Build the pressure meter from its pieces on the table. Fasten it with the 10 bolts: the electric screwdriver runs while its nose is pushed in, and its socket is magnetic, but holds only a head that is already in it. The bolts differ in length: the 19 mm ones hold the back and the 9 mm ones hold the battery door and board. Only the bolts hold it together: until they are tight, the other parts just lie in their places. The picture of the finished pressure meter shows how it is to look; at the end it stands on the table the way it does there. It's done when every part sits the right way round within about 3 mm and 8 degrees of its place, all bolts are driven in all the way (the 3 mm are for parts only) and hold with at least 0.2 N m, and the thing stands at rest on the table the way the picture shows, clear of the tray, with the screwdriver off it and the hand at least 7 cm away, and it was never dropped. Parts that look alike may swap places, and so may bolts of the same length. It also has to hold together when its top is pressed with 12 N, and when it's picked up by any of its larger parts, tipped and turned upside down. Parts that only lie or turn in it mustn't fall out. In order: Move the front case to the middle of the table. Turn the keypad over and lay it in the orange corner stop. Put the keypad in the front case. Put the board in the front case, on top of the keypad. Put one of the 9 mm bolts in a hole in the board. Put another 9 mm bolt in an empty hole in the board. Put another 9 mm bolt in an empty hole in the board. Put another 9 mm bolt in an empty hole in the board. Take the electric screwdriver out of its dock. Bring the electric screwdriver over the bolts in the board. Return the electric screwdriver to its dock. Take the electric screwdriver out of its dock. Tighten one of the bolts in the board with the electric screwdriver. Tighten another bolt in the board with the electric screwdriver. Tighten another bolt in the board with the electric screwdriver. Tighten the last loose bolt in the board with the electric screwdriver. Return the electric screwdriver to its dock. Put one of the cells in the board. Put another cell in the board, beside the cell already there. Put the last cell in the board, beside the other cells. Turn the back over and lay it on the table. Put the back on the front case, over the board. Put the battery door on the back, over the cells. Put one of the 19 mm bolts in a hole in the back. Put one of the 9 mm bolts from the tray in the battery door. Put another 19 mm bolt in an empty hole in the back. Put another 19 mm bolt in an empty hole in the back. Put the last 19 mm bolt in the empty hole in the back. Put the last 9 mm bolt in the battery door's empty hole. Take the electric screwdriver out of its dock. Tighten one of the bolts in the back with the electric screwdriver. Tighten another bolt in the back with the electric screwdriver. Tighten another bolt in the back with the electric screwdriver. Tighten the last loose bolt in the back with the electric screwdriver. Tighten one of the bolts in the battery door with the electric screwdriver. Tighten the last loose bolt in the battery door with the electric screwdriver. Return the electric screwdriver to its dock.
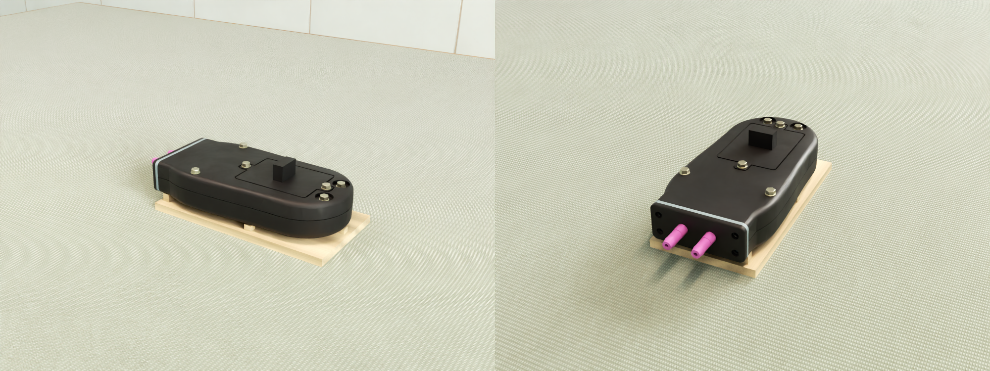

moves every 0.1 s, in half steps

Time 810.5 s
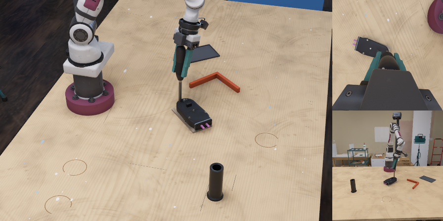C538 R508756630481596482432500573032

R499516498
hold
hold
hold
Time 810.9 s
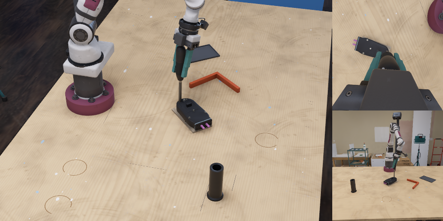C538 R508756630481597482432500573032

hold
hold
hold
hold
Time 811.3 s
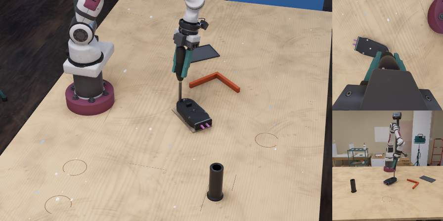C538 R508756630481597482432500573032

hold
R497516499
hold
hold
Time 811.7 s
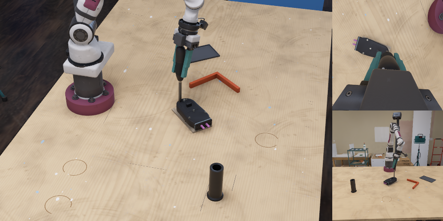C538 R508756630481597482431500573032

R500516500
hold
hold
hold
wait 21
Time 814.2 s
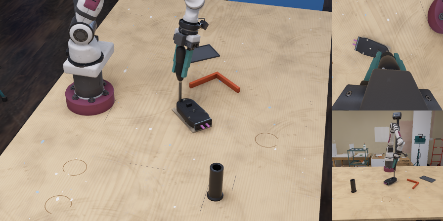C538 R508756630481597482432500573032

hold
hold
hold
hold
